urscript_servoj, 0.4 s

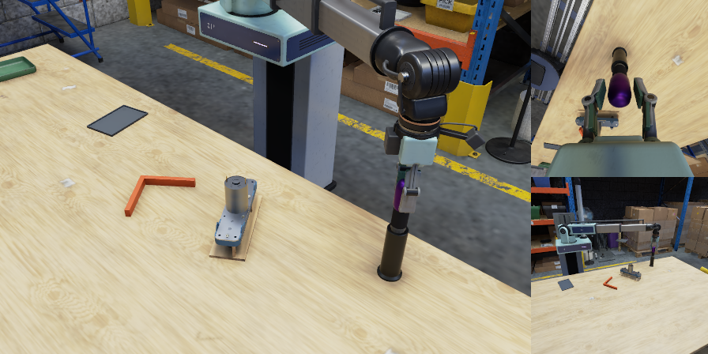R joints -62 93 218 218 0 -93 112, 473 789 192, 0 0 -100, 77 64 0, 46. Torso joints 640. Base. Camera 1174 1113 753, -59 -56 -58, -68 73 0
servoj([-1.0746, 1.6249, 0.218, 0.218, 0.0028, -1.6281, 1.9515])
rq_move(133)
set_torso([0.640])
set_base([0.000, 0.000, 0.0000])

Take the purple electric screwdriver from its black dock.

servoj([-1.0746, 1.6113, 0.217, 0.217, 0.0028, -1.6139, 1.9512])
set_base([0.000, 0.000, -0.0002])
